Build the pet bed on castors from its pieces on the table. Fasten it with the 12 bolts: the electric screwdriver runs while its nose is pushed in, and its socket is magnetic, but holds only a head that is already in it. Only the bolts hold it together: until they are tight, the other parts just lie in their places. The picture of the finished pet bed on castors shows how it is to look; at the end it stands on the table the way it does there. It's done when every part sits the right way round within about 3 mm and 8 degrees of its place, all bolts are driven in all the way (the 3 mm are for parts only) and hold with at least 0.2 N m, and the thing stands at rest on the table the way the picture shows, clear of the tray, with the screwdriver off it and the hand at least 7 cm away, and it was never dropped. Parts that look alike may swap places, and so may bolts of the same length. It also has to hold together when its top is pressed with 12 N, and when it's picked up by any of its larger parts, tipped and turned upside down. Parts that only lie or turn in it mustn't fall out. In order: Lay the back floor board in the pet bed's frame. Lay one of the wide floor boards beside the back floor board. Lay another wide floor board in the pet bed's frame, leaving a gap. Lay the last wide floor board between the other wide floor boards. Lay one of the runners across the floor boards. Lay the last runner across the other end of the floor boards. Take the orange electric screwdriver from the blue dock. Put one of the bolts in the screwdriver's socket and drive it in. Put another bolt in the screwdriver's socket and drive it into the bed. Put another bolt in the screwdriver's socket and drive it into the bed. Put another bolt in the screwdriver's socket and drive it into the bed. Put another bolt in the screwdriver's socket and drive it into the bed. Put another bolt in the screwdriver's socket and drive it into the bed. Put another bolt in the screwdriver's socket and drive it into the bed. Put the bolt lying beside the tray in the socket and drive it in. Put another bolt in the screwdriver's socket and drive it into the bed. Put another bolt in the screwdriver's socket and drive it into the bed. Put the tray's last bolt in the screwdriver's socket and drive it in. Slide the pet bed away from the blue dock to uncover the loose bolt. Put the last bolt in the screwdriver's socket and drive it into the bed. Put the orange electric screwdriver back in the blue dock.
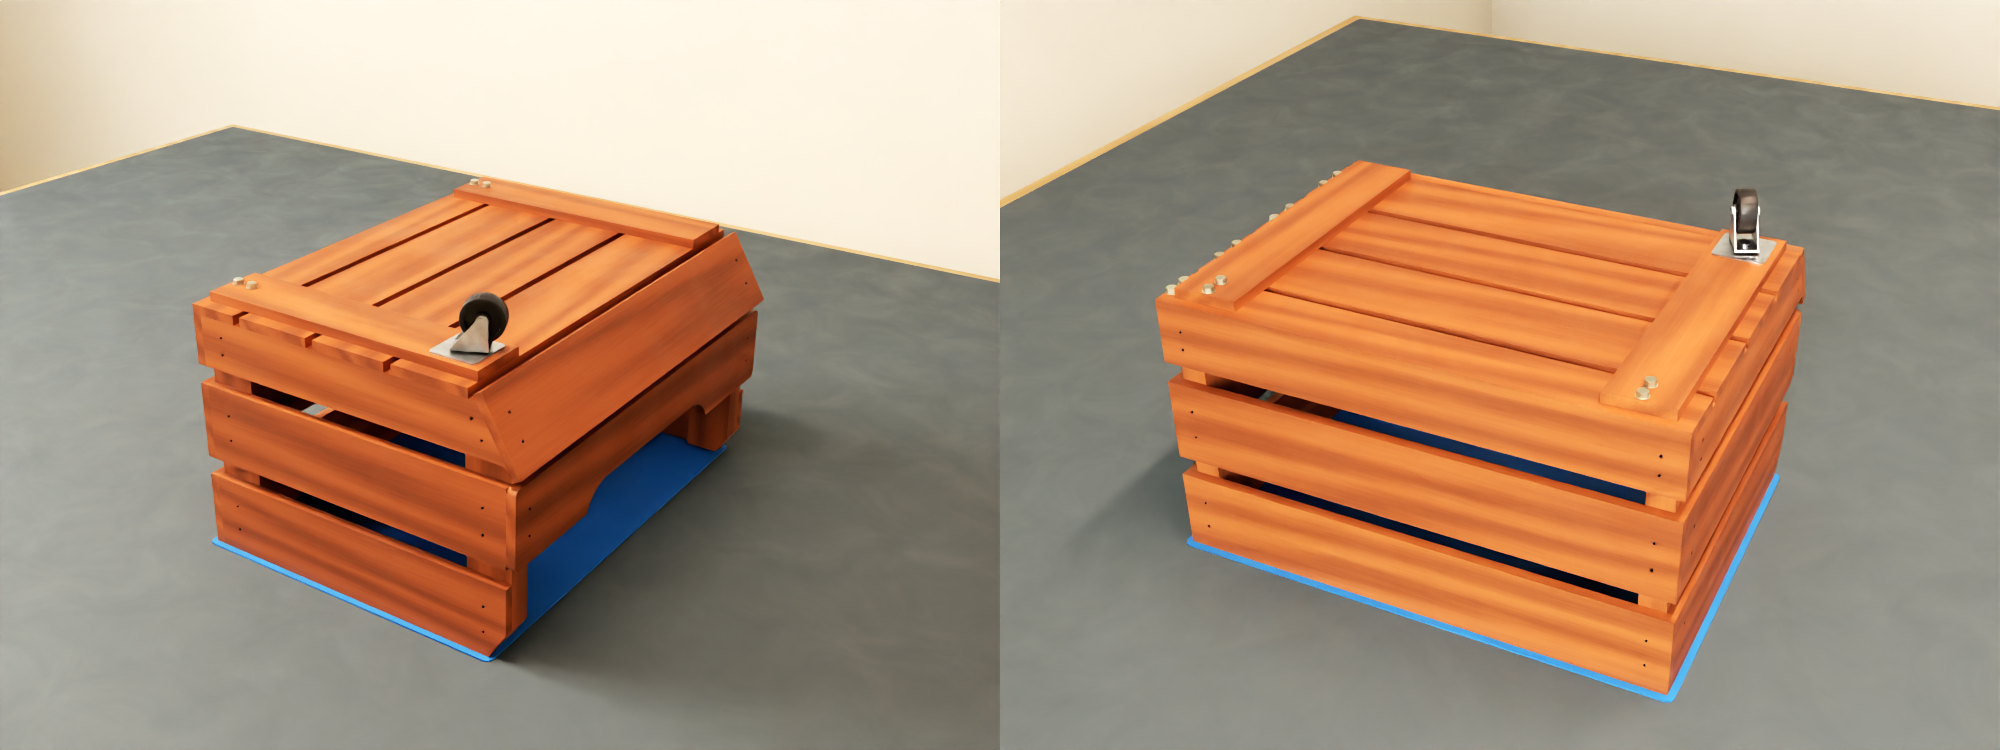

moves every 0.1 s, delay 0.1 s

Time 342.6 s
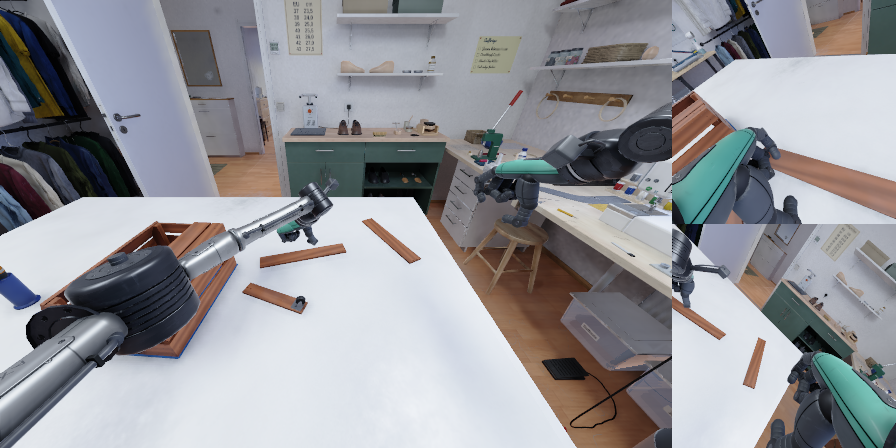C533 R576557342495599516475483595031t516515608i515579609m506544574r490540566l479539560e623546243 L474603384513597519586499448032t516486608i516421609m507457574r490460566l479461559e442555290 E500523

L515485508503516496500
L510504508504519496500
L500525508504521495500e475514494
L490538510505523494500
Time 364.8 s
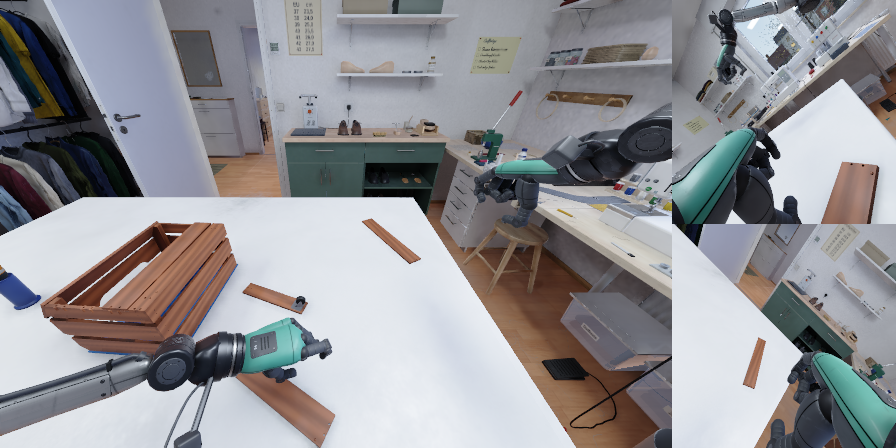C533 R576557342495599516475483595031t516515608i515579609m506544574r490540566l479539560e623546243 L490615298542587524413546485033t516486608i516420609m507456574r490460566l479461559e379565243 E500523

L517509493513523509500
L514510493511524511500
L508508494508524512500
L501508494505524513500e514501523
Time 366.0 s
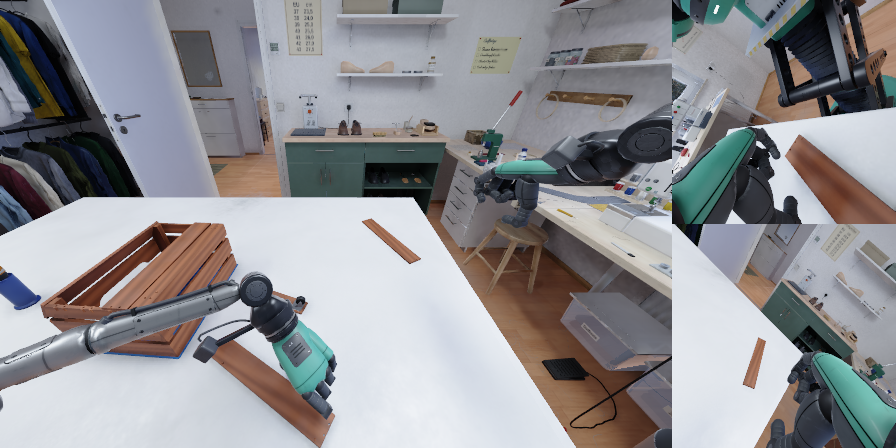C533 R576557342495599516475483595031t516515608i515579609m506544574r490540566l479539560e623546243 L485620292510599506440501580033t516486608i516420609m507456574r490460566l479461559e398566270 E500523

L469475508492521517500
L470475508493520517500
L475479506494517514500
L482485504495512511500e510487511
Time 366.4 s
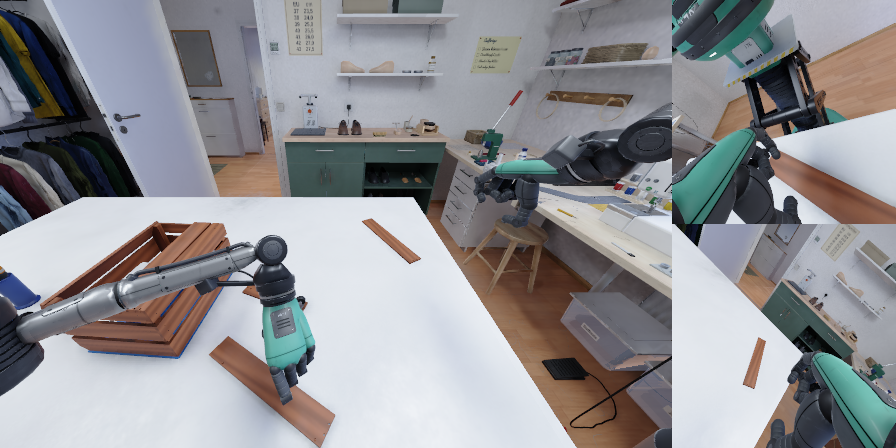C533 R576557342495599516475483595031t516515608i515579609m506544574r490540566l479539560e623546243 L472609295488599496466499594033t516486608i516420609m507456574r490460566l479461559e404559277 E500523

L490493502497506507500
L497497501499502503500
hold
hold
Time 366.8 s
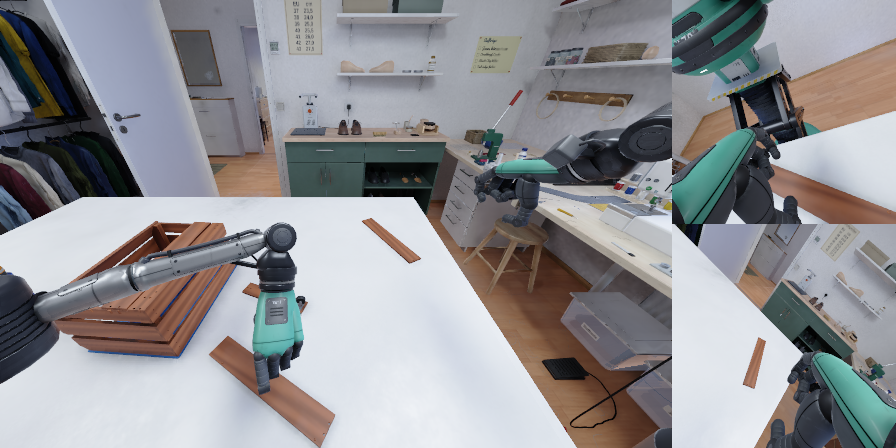C533 R576557342495599516475483595031t516515608i515579609m506544574r490540566l479539560e623546243 L468606296480598494474501597033t516486608i516420609m507456574r490460566l479461559e406557279 E500523

hold
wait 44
L502500501502501501500e502494502
L506501503504503502500e506488506
L513502506509506504500
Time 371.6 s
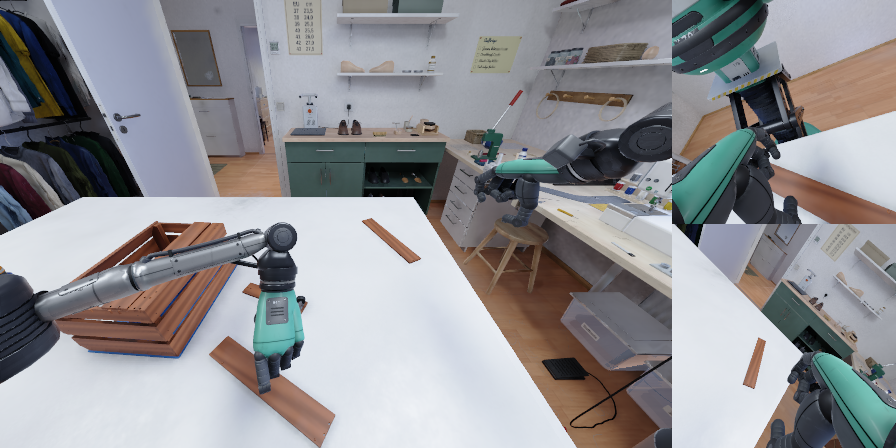C533 R576557342495599516475483595031t516515608i515579609m506544574r490540566l479539560e623546243 L469607296479598496475498597033t516486608i516420609m507456574r490460566l479461559e407555280 E500523

L522503511515510507500e524489515
L528503514519513509500
L531504516521514510500e537481518
L530505515521514510500e539478516
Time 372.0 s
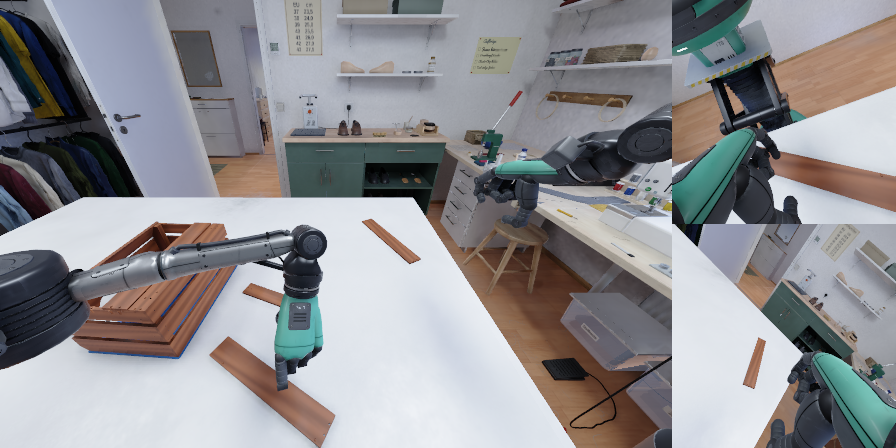C533 R576557342495599516475483595031t516515608i515579609m506544574r490540566l479539560e623546243 L477608302470593521491476597033t516486608i516420609m507456574r490460566l479461559e420550287 E500523

L528505515520515510500
L524507512517517510500
L519510507512520510500
L510513501506521509500
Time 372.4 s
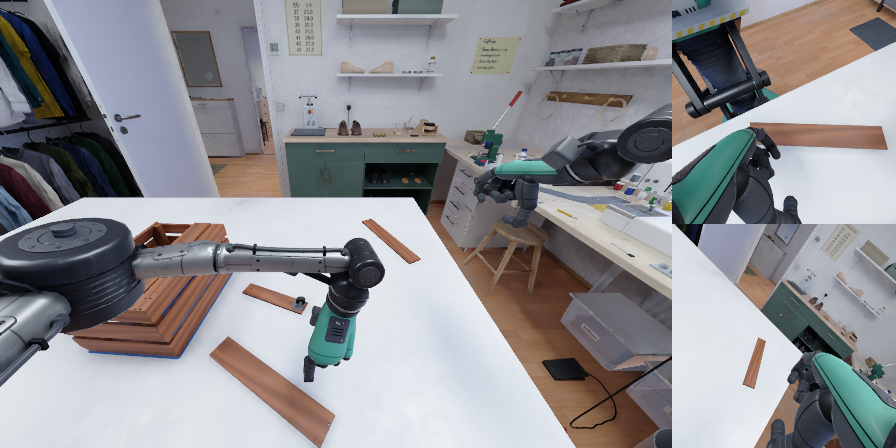C533 R576557342495599516475483595031t516515608i515579609m506544574r490540566l479539560e623546243 L488611309466579551518452586033t516486608i516420609m507456574r490460566l479461559e436545291 E500523

L499515494498518509500
L486517488490514508500
L473517484483509507500e489505499
L464518481478505506500e485496499
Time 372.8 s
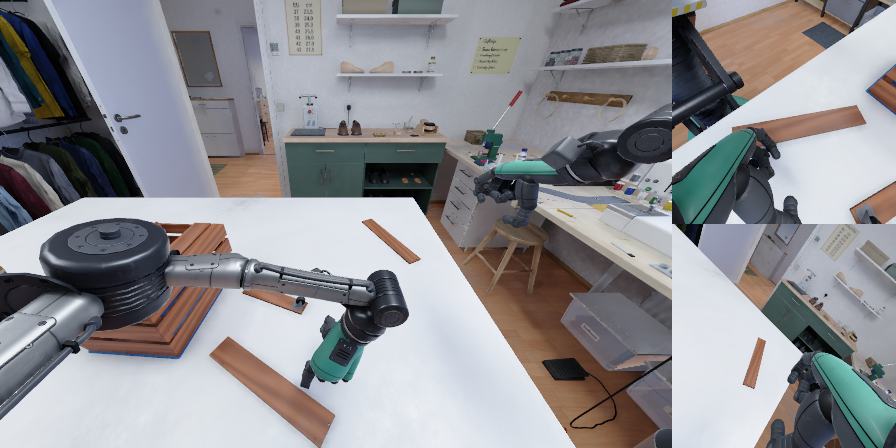C533 R576557342495599516475483595031t516515608i515579609m506544574r490540566l479539560e623546243 L486617306469578554544461581033t516486608i516420609m507456574r490460566l479461559e437547291 E500523

L461519480476503506500e488489499
L464518482478502506500
L472516486482501505500e491505498
L481513490487501503500
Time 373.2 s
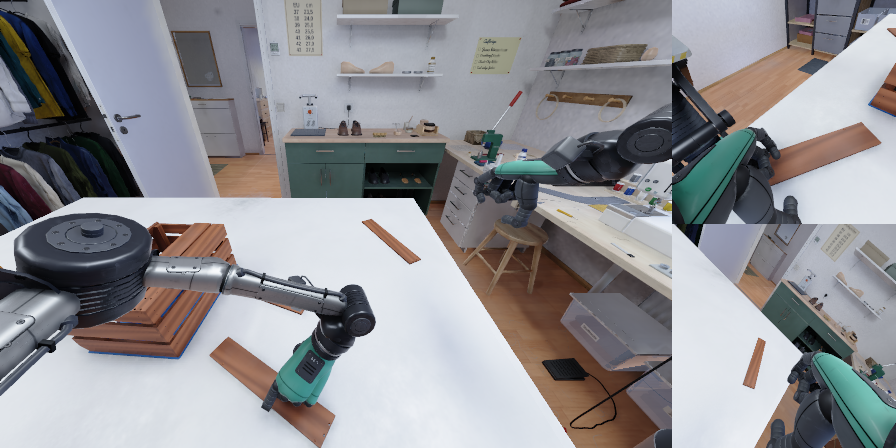C533 R576557342495599516475483595031t516515608i515579609m506544574r490540566l479539560e623546243 L471626298464588530550492586033t516486608i516420609m507456574r490460566l479461559e432546291 E500523

L491509495
L497507498498500501500
L500506500
L500505500
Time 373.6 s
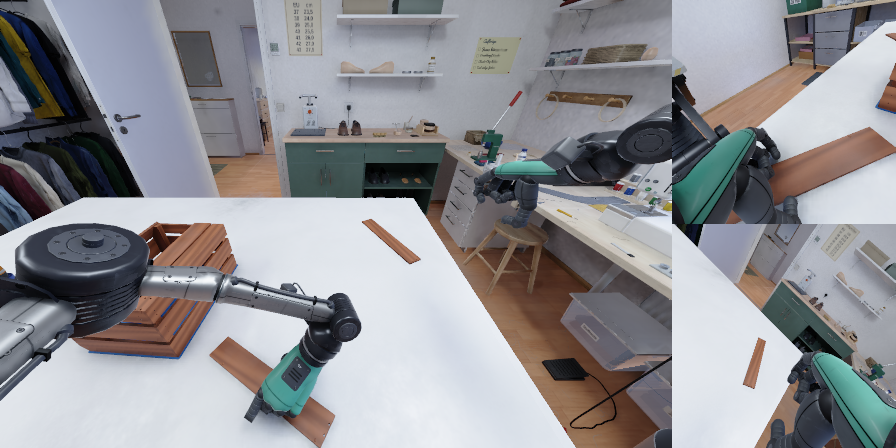C533 R576557342495599516475483595031t516515608i515579609m506544574r490540566l479539560e623546243 L468630296462590522551500586033t516486608i516420609m507456574r490460566l479461559e432549290 E500523

L500504500
L500503500
Li500501500
Lt500499501
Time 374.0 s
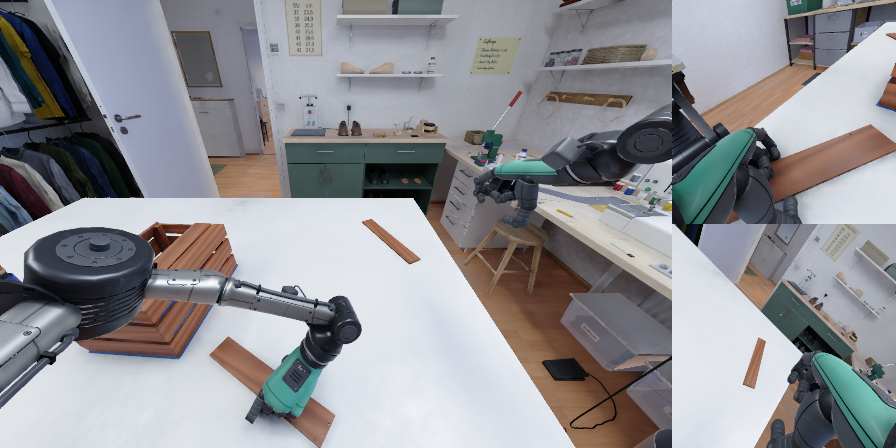C533 R576557342495599516475483595031t516515608i515579609m506544574r490540566l479539560e623546243 L468631296462590522551500586033t516486608i516420609m507456574r490460566l479461559e432549290 E500523

Lt499499501
Li499501500
hold
hold
hold
hold
Lt498500500
hold
hold
hold
Lt498500501
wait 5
Lt497500501i499500501
hold
hold
hold
Lt497500500
hold
Li499499500
hold
hold
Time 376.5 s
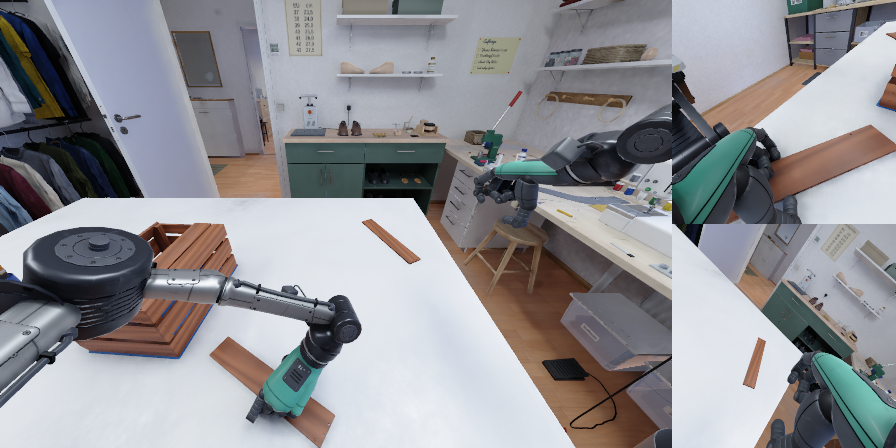C533 R576557342495599516475483595031t516515608i515579609m506544574r490540566l479539560e623546243 L468631296462590523551500586032t516485608i516421609m507456574r490460566l479461559e432549290 E500523

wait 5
Lt499499499i500501498
L500501499t500498499i500501500
L500500499t500497500i500503500m500500499r500500499
Lt501494499i501506499m500500497r500500497l500500497
L500499500l501500497
Lt500497499i500503499m500500497r500500497
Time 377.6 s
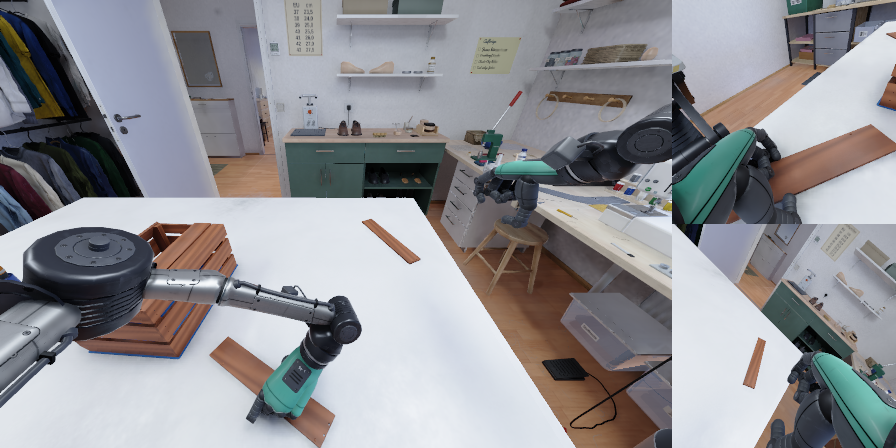C533 R576557342495599516475483595031t516515608i515579609m506544574r490540566l479539560e623546243 L468631296462590522551500586028t516483607i516424608m507456572r490460564l479461557e432549290 E500523

Lt500495499i500504499m500500497r500500497l501499498
Lt500494498i501505498m500500497l500500498
Li501506498m500500497r500500497l500500498
Lt500493498m500500497r500500497l500500498
Lm500500497l500499498
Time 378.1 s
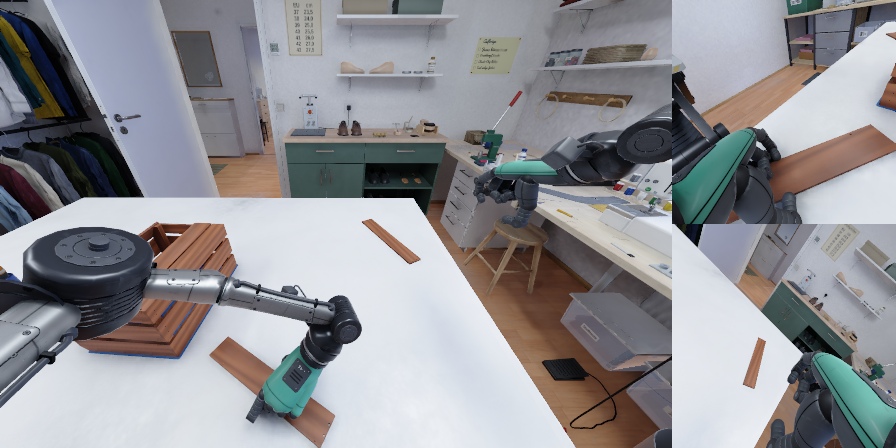C533 R576557342495599516475483595031t516515608i515579609m506544574r490540566l479539560e623546243 L468631296462590522551500586027t516482607i516423608m507456568r491460560l479461554e432549290 E500523

Lm500500497r500499497l500499498
Lm500500497
Lm500499498l500499499
Lm500499498r499499499l500499499
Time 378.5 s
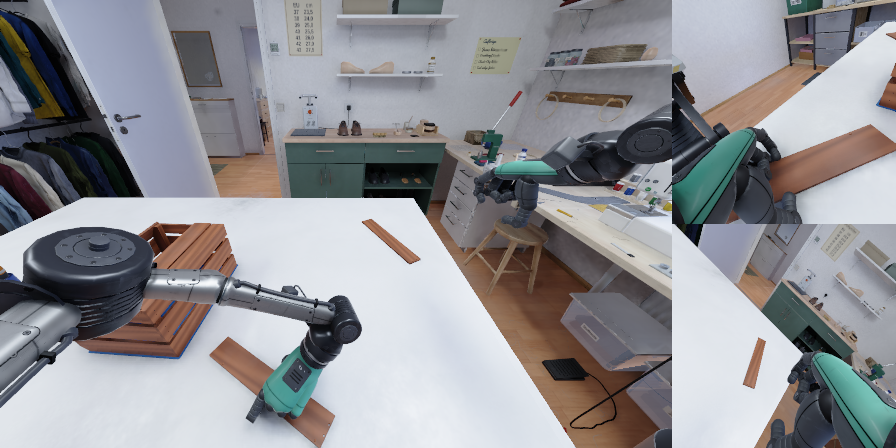C533 R576557342495599516475483595031t516515608i515579609m506544574r490540566l479539560e623546243 L468631296462590522551500586028t516482607i516423608m507455563r490459557l479459552e432549290 E500523

hold
Lr499499499
Lr500499499
L500499500
L500496500
L500492500
L500487499
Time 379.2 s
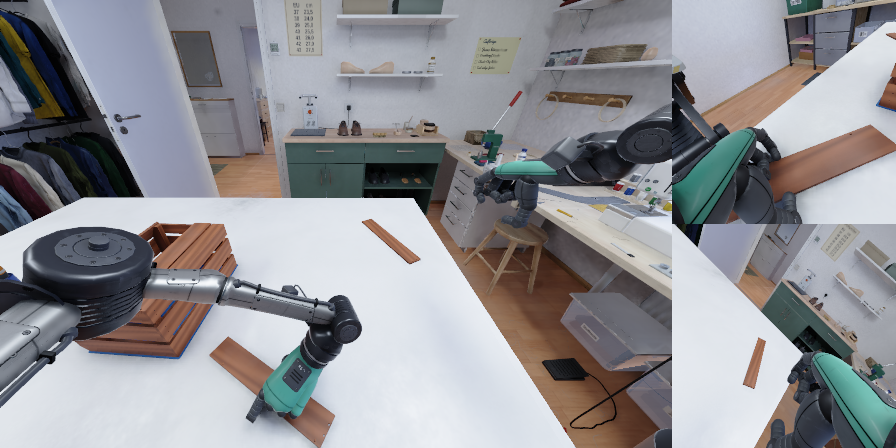C533 R576557342495599516475483595031t516515608i515579609m506544574r490540566l479539560e623546243 L468630296462590522551500586028t516482607i516423608m507455562r490457556l478459551e431548290 E500523

L499481499e497485501
L499479500e499480501
L500483500e501482501
L501490500
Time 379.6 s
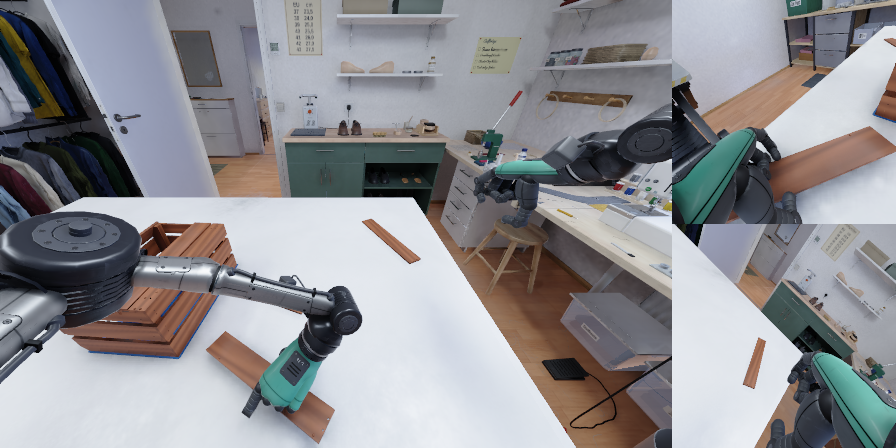C533 R576557342495599516475483595031t516515608i515579609m506544574r490540566l479539560e623546243 L467622296462590523551500586028t516482607i516423608m507455562r490457556l478459551e430541290 E500523

L500496500
L500498501
hold
hold
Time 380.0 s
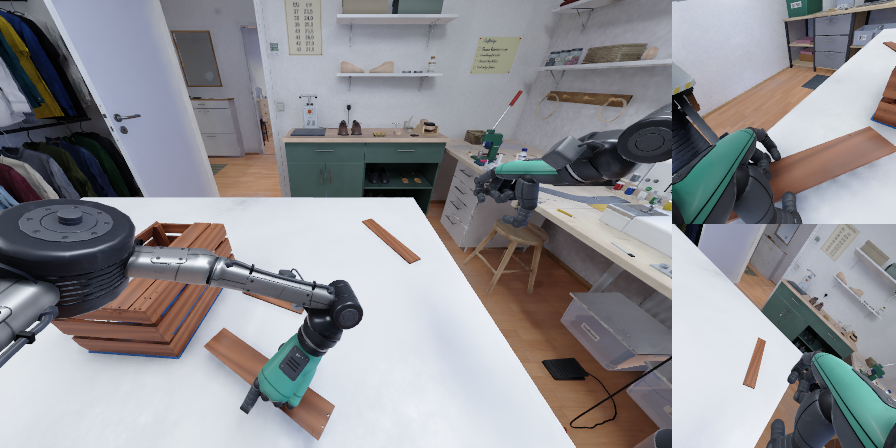C533 R576557342495599516475483595031t516515608i515579609m506544574r490540566l479539560e623546243 L468621296462590522551500586028t516482607i516423608m507455562r490457556l478459551e431541290 E500523

hold
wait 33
L504498501502499499500
L510496504506497497500e503494500
L520492509512494494500
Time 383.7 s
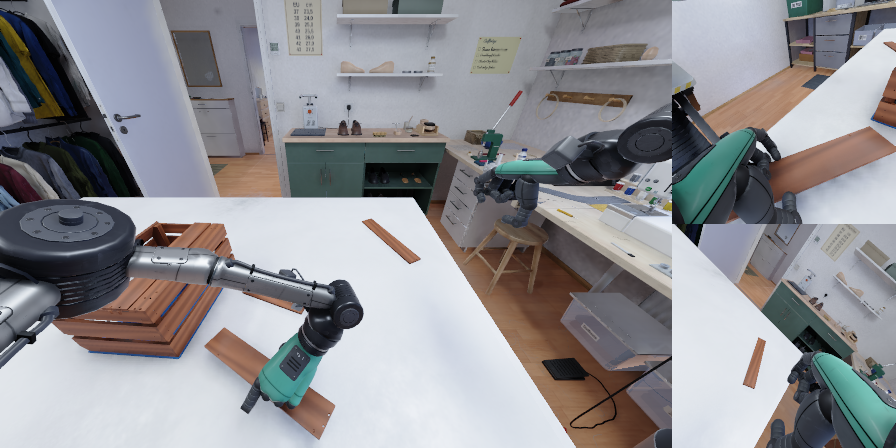C533 R576557342495599516475483595031t516515608i515579609m506544574r490540566l479539560e623546243 L469620296463590524550498587028t516482607i516423608m507455562r490457556l478459551e431540291 E500523

L528489513517491491500
L534487515520489489500
L537486516521488488500e509488501
L536485517520487488500
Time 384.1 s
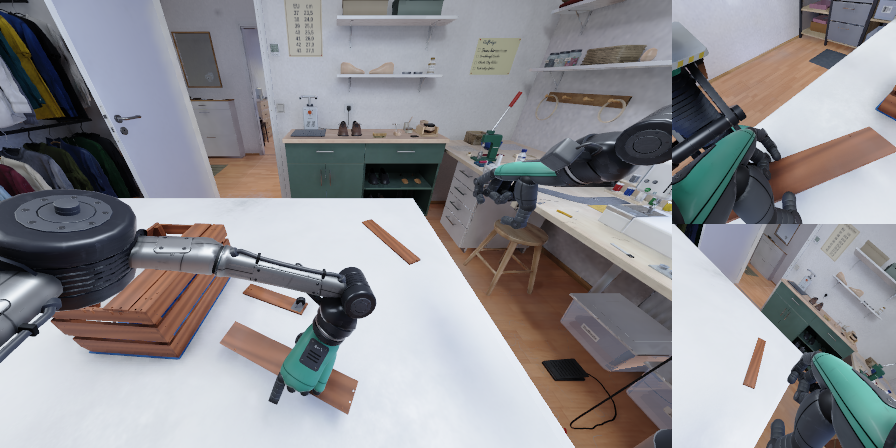C533 R576558342495599516475483595031t516515608i515579609m506544574r490540566l479539560e623546243 L481616303470586541536470588028t516482607i516423608m507455562r490457556l478459551e434536291 E500523

L533484517519486487500
L528481517518485486500
L523478517517483486500
L520476517515482485500e495486498
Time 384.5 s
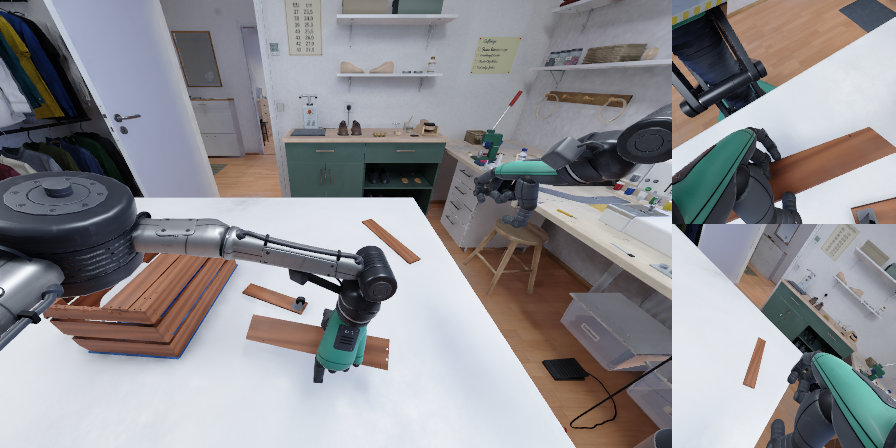C533 R576557342495599516475483595031t516515608i515579609m506544574r490540566l479539560e623546243 L494609310474578557509443582028t516482607i516423608m507455562r490457556l478459551e435532291 E500523

L520476517514481485500
L520476517514481485500
L519476518514481485500
L514477517512481485500
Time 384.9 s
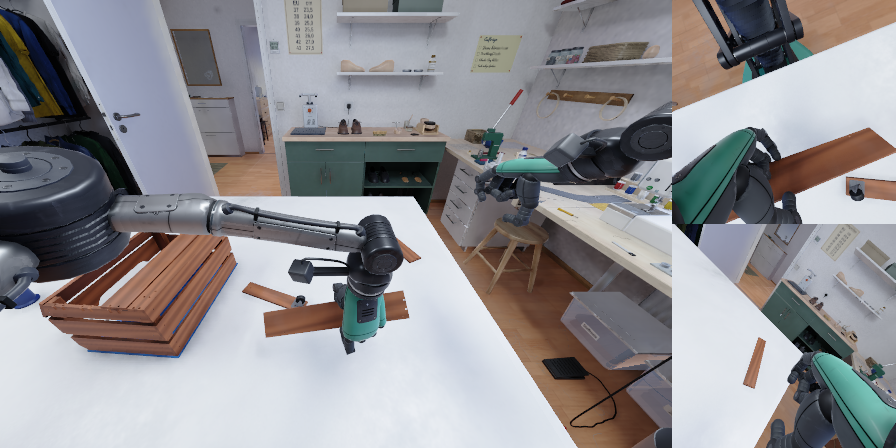C533 R576557342495599516475483595031t516515608i515579609m506544574r490540566l479539560e623546243 L503597317473571565474429566028t516482607i516423608m507455562r490457556l478459551e434526289 E500523

L509476517510480485500
L505476518508480484500
L503477518508480484500i501507499e487492495
L501476518508480484500
